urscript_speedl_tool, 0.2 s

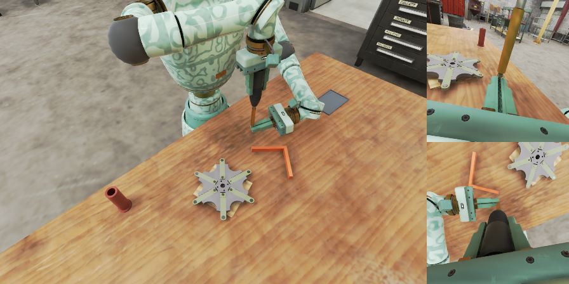R 95 419 523, 1 100 -3, -91 0 -42, 35. L 105 602 527, -96 17 -23, -24 0 97, 3. Base. Camera 712, -6 79 62, 100 7 0

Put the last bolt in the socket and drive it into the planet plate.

speedl(in_tool([0.000, 0.000, 0.000, 0.00, 0.00, 0.00]), a=5) # right
rq_move(197) # right
speedl(in_tool([0.018, -0.001, -0.004, 0.00, 0.00, 0.00]), a=5) # left
rq_move(255) # left
set_base([0.000, 0.000, 0.00])
